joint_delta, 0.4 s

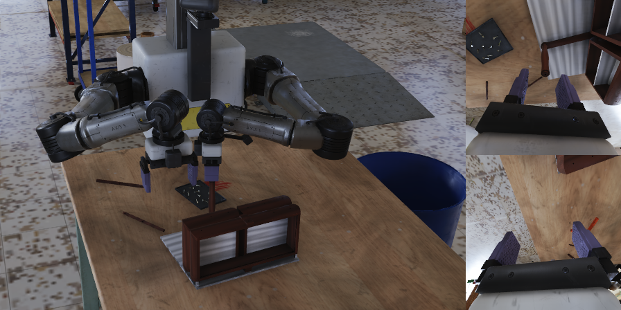R joints 95 34 -68 82 91 -115 49, 582 -217 365, 0 0 -100, 0 100 0, 94. L joints 84 11 -85 133 88 -97 13, 271 -14 190, 0 0 -100, 95 -30 0, 50. Torso joints 265. Base. Camera 1958 -574 1174, -83 31 -46, 33 94 2

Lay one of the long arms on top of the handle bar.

L519498525498534491502500
